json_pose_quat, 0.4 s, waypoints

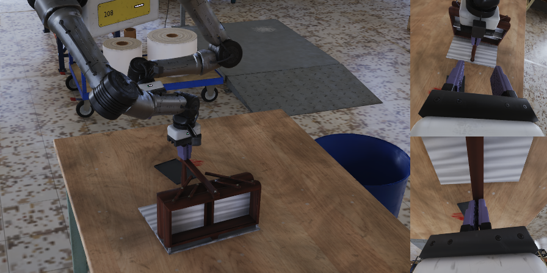R 322 24 182, 0 1 -100, -24 -97 -1, 5. L 167 61 269, 82 -26 -50, -31 -95 0, 54. Base. Camera 1549 -1258 1174, -59 66 -46, 74 67 2
{"right": {"position": [0.322, 0.024, 0.182], "rotation": [0.003, -0.992, 0.122, -0.002], "gripper": 0.005}, "left": {"position": [0.167, 0.061, 0.269], "rotation": [0.076, 0.856, -0.136, 0.493], "gripper": 0.054}, "base": [0.000, 0.000, 0.000]}

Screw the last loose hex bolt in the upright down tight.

{"right": {"position": [0.322, 0.024, 0.181], "rotation": [0.005, -0.827, 0.562, -0.001], "gripper": 0.000}, "left": {"position": [0.169, 0.060, 0.269]}}
